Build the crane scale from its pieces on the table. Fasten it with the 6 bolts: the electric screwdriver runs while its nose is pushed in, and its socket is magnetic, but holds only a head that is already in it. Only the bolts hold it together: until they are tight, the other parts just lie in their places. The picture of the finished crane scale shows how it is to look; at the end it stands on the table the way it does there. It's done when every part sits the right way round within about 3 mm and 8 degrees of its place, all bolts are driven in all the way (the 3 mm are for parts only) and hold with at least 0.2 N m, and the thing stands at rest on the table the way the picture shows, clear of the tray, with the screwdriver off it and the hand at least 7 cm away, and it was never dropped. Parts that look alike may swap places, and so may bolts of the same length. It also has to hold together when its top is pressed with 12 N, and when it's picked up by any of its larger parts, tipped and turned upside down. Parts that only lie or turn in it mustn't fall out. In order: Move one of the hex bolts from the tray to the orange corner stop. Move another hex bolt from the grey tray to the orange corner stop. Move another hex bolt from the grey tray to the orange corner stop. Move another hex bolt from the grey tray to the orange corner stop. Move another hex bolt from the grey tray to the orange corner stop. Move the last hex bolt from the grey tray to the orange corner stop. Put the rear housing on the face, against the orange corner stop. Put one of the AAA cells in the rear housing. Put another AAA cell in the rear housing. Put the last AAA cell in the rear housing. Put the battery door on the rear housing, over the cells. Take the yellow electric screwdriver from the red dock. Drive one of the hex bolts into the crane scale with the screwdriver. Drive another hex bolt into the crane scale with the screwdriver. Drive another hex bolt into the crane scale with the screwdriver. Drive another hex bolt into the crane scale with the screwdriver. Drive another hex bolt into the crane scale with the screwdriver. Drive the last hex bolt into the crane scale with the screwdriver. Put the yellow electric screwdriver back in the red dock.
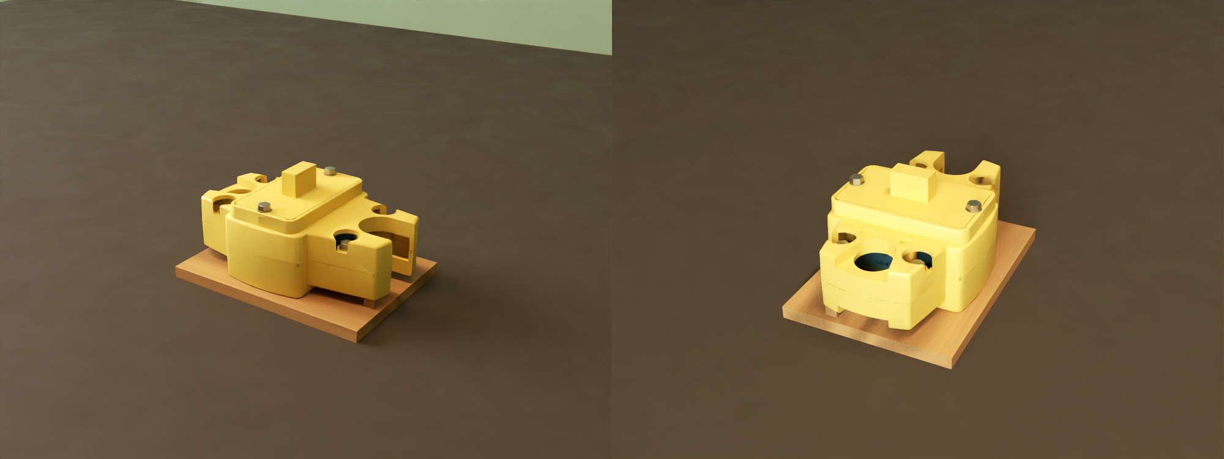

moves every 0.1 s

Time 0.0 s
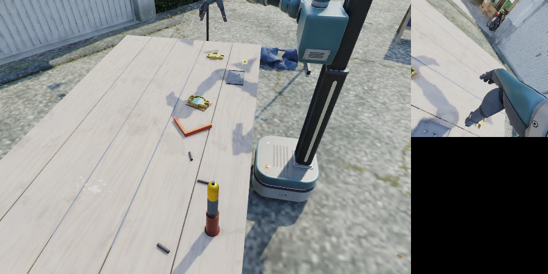C543 R509612589500600499402500519096t515488623i521606624m504606625r487607622l472604602e566600652

R501500499
hold
hold
hold
hold
hold
hold
hold
hold
hold
hold
R501499498
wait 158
Rm500499500
Ri498500500m500485500r500492501l500499501
Ri496500500m500453485r500462496l502480507
Ri495500500m501445465r502437471l505448498
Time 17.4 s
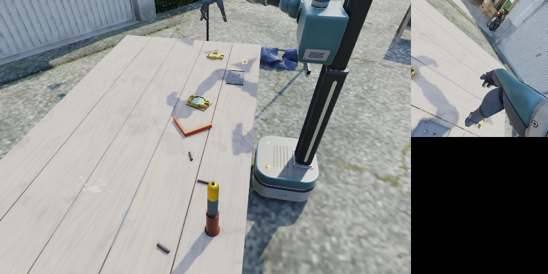C543 R509612589500600499402500519086t515488623i518605624m504573619r487581621l473592607e566600652

Rm502458453r502446450l507437471
Ri498500500m502482464r502473451l505458452
Rr501495472l502486464
Rl500500482
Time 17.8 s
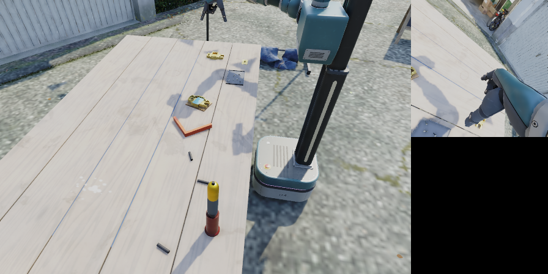C543 R509612589500600499402500519072t515488623i516605624m506544575r490540568l478538564e566600652

hold
R501499499m500500499r500500499l500501497
R501494499l501501499
R501485499l501501499e501487501
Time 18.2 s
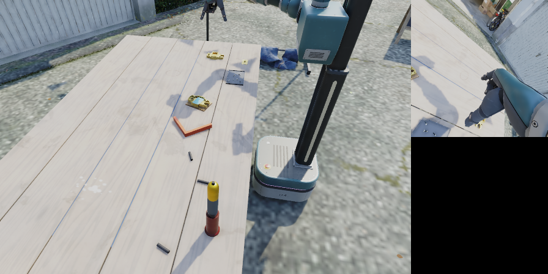C543 R509611589500600499402500519072t515488623i516605624m506544574r490540566l479539560e566599652

R501477498e501477501
R501471498e501470501
R501470499e501470501
R500468499e501470501
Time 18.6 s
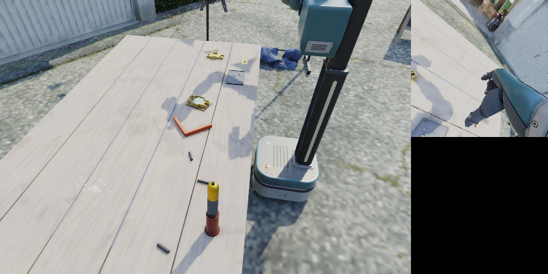C543 R509599589500600500402500519072t515488623i516605624m506544574r490540566l479539560e566588652

R501471499e500472501
R501476498
R501484499e500485502
hold
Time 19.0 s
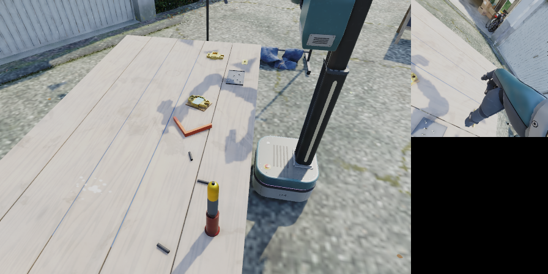C543 R509591589500600499402500519072t515488623i516605624m506544574r490540566l479539560e566579652

hold
hold
hold
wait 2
B500504500
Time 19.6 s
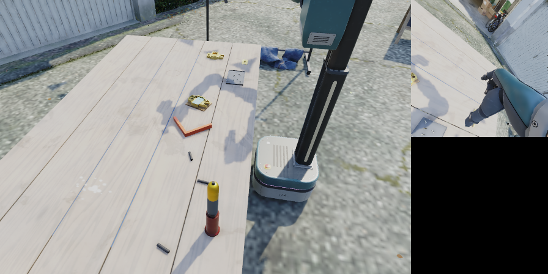C543 R509591589500600499402500519072t515488623i516605624m506544574r490540566l479539560e566579652

B499514500
B499529500
B498543500
B497554500
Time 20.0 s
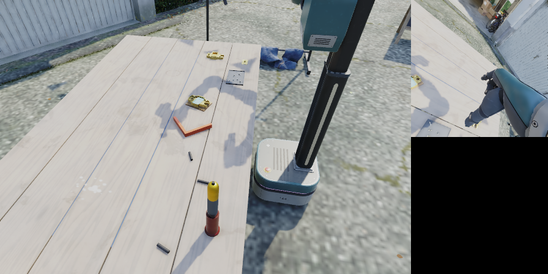C543 R508591580500600499402500519072t515488623i516605624m506544574r490540566l479539560e564578642

B496561499
B497566499
B497568499
R501500500 B497567500
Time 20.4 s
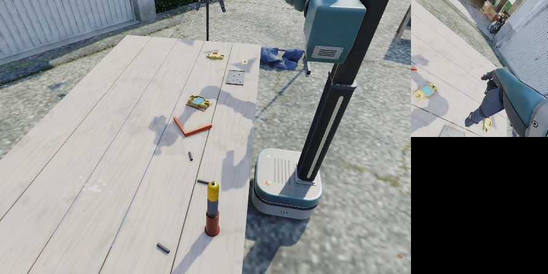C543 R504591554500600500402500519072t515488623i516605624m506544574r490540566l479539560e561578617

B497562500
B497554500
B498544499
B498532499
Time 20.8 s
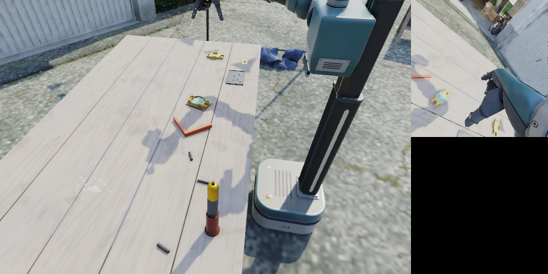C543 R501591531500600500402500519072t515488623i516605624m506544574r490540566l479539560e559579595

B499518499
hold
hold
hold
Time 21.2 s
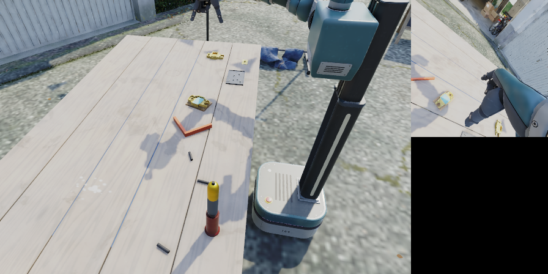C543 R501591527500600500402500519072t515488623i516605624m506544574r490540566l479539560e558579590

hold
hold
hold
hold
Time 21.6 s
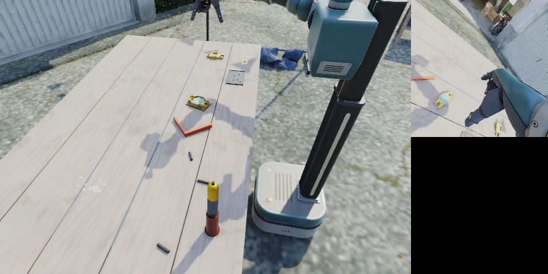C543 R501591528500600499402500519072t515488623i516605624m506544574r490540566l479539560e558578590

hold
hold
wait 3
Rt500502501i500498501
R501500500498501500500t500507501i500493501
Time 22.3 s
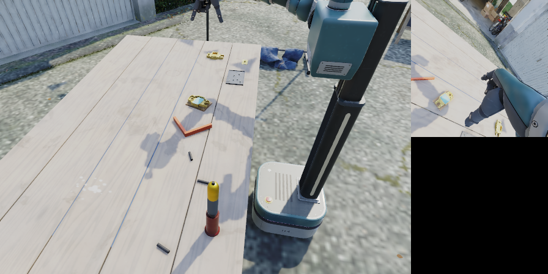C543 R501591528500600499402500519071t515488623i516605624m506544574r490540566l479539560e558579590

R502501502495502499500t500512501i500489501e508500507
R503503505490503498500t500514501i500488501e515499514
R504505508487505498500i499487492
R504507510483507497500i500487487
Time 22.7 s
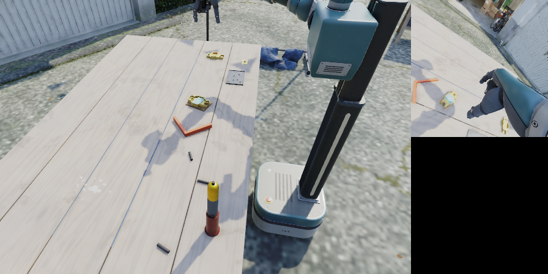C543 R501592529501599487403504523048t515503626i515589624m506544574r490540566l479539560e562579595

R503510510482507496500t500501497i501488483
R503510510482508496500t500504493i501490489
R504511510482508495500t500510486i501490495
R505511509482509495500t500511484i501490499
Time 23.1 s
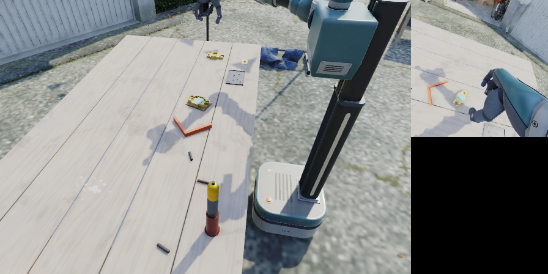C543 R503596533504593463406517531034t516509619i516574608m506544574r490540566l479539560e570586601

R504511509482509494500t501510488i502488500
R504511510483509494500t501509494i501495500
R504511511483510494500t501509498i500495500e520519510
R504511511484510494500t501511499i500497500
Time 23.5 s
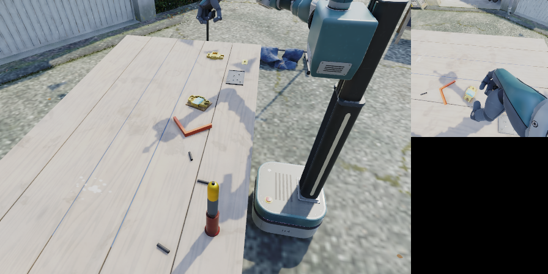C543 R504600537505580441413533537017t517522607i518564608m506544574r490540566l479539560e578593605

R504512510484510493500
R504511509484510493500
R505511509484511493500t500502498i501493497m500500498r500501498l500500498
R506512510485511492500t501509496i503487493m500500497r500500497l500500497
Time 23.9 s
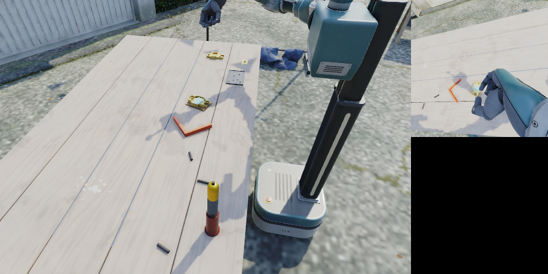C543 R505604540502565424422549539007t517530606i518561607m506543574r490540566l479539560e586598609

R506513510485511492500t502515493i504483490m500500497r500500497
R505512509485511492500t502513495i502491495m500500497r500500497l501500497
R504511508485511491500t500495503i498512506m500500502r500500502l500500502
R504511508486511491500t499494504m500500504r500500502l500500502
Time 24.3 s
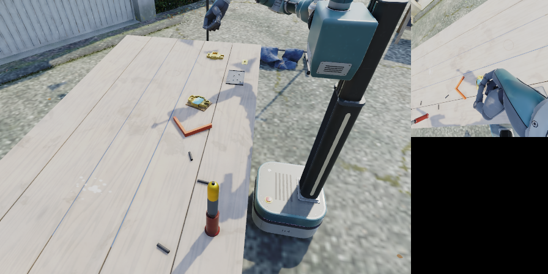C543 R507608544496547412435566538000t519539603i521552603m506543570r490540563l479539557e595600611

R505513508486512491500
R506513508486512491500i498503501r500500502l500500501
R506513507486512491500r500500501
R505512508487512490500
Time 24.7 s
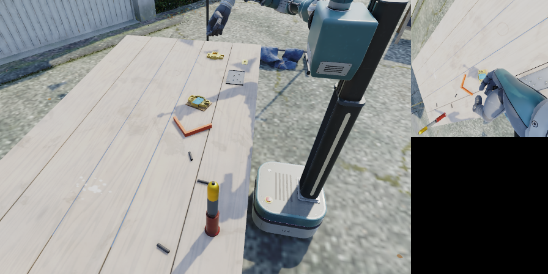C543 R508613548486530406451580533005t518533606i518562608m506543574r490540566l478539559e603601613

R505512508487512490500
R505512509487512490500
R506513509487512490500
R507513508488512490500
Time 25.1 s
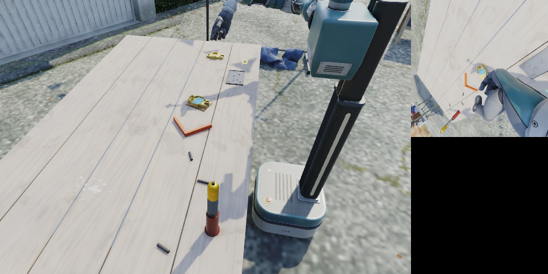C543 R509618551473515405468592524005t517533606i518562607m506543574r490540566l478539559e610601614

R507513508488512490500
R507512507488512489500
R507511506488512489500
R507510506488513489500
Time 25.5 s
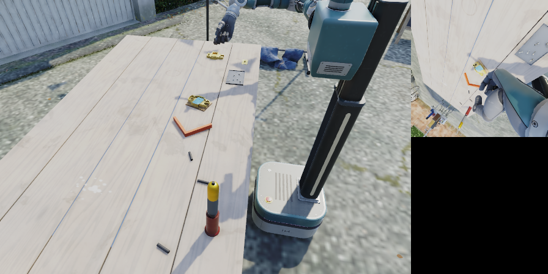C543 R511622555459504409485598512005t517533606i518562607m506543574r490540566l478539559e616599615

R507510505488513489500
R507511506488513489500
R506511506489513489500
R506511506489513489500
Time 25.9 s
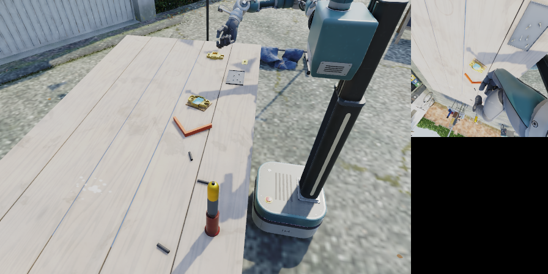C543 R513626558443497418501600496005t517533606i518562607m506543574r490540566l478539559e622596615

R506511506489513490500
R507511506489513490500
R507511505489513489500
R506511504489513489500
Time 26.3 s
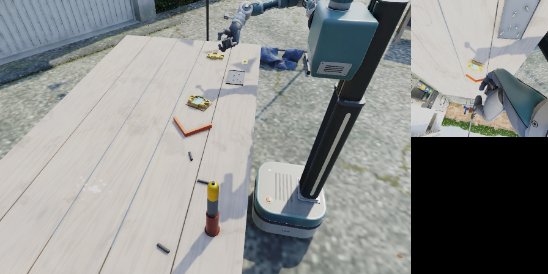C543 R515631562428495431514597479005t517533606i518562607m506543574r490540566l478539559e626593615

R505510505489513490500
R506509506489513490500
R506509506489514490500
R506510505489514489500
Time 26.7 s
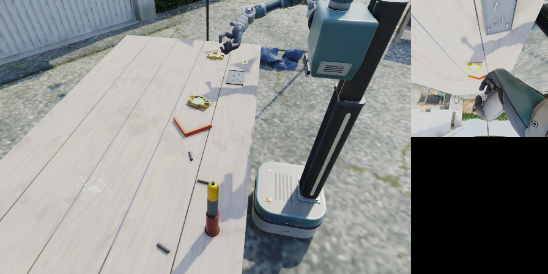C543 R517635565416497446521590461005t517533606i518562607m506543574r490540566l478539559e629590615

R506510506489514490500
R505509506489514490500
R505509506489514490500
R504508505489514490500
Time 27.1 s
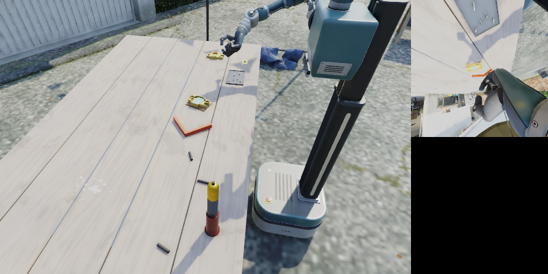C543 R518640569407502464524579443005t517533606i518562607m506543574r490540566l478539559e631587615

R504508505489514490500
R504509504489514491500
R504509505489514491500
R504509505489514491500
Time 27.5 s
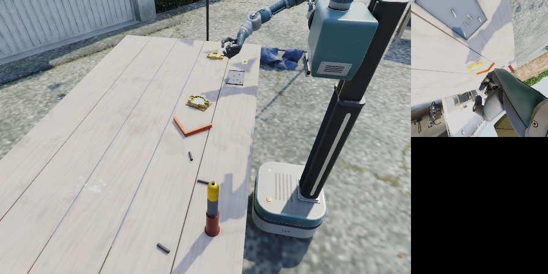C543 R519644572402511482521565427005t517533606i518562607m506543574r490540566l478539559e632585614

R504508506489515491500
R504509505489515491500
R503509505489515492500
R503510505489515492500
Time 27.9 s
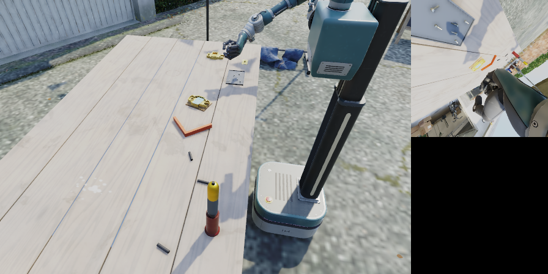C543 R521648575402521500511551415005t517533606i518562607m506543574r490540566l478539559e633584614

R503509505489515492500
R503508505489515492500
R503507505490515492500
R503508506490515492500
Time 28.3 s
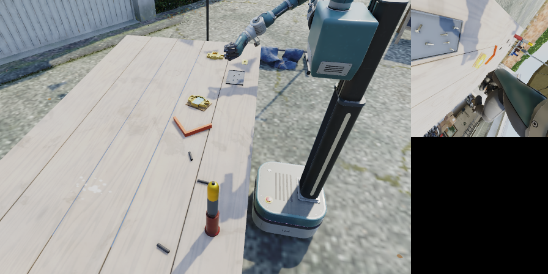C543 R522652579407533516497536407005t517533606i518562607m506543574r490540566l478539559e633583614

R503507506489515492500
R502507506489516493500
R503508505489516493500
R503509505489516493500
